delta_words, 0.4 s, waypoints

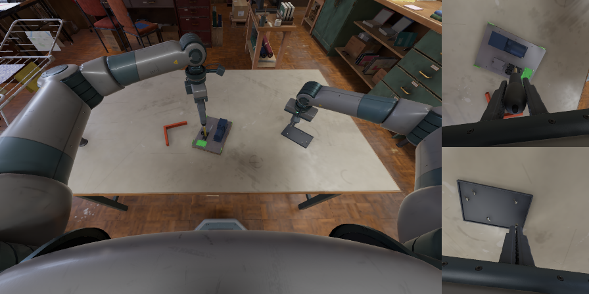R 394 604 550, 21 94 27, -79 0 62, 2. L -84 466 478, 0 100 0, 24 0 -97, 34. Base. Head -1 56. Camera 646, 0 84 55, 100 0 0

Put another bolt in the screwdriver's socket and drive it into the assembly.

R up 26 near 2 tipaway 0 open 3 L up 44 tipaway 0 close 10 B500499500 E499500
